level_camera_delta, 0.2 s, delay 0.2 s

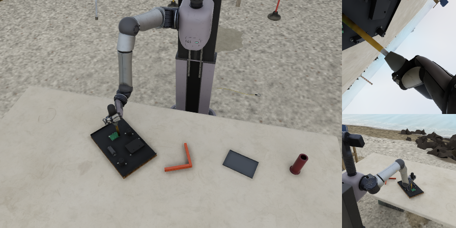R -312 951 776, -78 19 -60, 61 -2 -80, 0, tips 13 34 101, 17 38 104, 4 34 101, -11 39 102. Base. Camera 1125, -1 76 65, 100 1 0

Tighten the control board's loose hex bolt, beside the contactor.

R501504501500500500500t504518492i497474482m500496498 B500500500
